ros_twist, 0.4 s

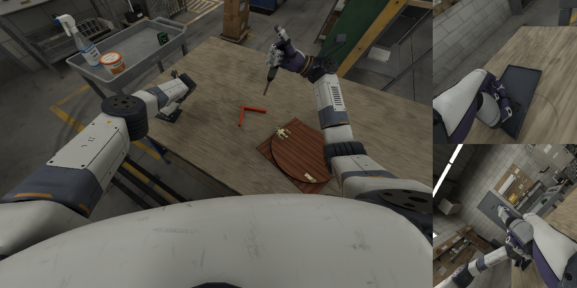R 594 -241 330, -30 95 9, 94 28 17, 0, tips 68 93 80, 22 36 65, 5 32 59, -11 29 55, -28 36 67. L 674 174 6, 20 10 -98, 35 -94 -2, 0, tips 18 -37 106, 19 -56 108, 6 -43 74, -10 -40 66, -21 -39 60. Base. Camera 116 -9 605, 49 -6 -87, -13 -99 0

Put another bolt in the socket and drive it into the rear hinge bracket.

right_twist: {linear: {x: 0.000, y: 0.000, z: 0.000}, angular: {x: 0.00, y: 0.00, z: 0.00}}
right_gripper: {position: 0.000}
right_thumb: {thumb_x: 0.000, thumb_y: 0.000, thumb_z: 0.000}
right_index: {index_x: 0.000, index_y: 0.000, index_z: 0.000}
right_middle: {middle_x: 0.000, middle_y: 0.000, middle_z: 0.000}
right_ring: {ring_x: 0.000, ring_y: 0.000, ring_z: 0.000}
right_little: {little_x: 0.000, little_y: 0.000, little_z: 0.000}
left_twist: {linear: {x: -0.001, y: 0.000, z: -0.021}, angular: {x: 0.00, y: 0.00, z: 0.00}}
left_gripper: {position: 0.000}
left_thumb: {thumb_x: 0.000, thumb_y: 0.000, thumb_z: 0.000}
left_index: {index_x: 0.000, index_y: 0.000, index_z: 0.000}
left_middle: {middle_x: 0.000, middle_y: 0.000, middle_z: 0.000}
left_ring: {ring_x: 0.000, ring_y: 0.000, ring_z: 0.000}
left_little: {little_x: 0.000, little_y: 0.000, little_z: 0.000}
cmd_vel: {linear: {x: 0.000, y: 0.000}, angular: {z: 0.000}}
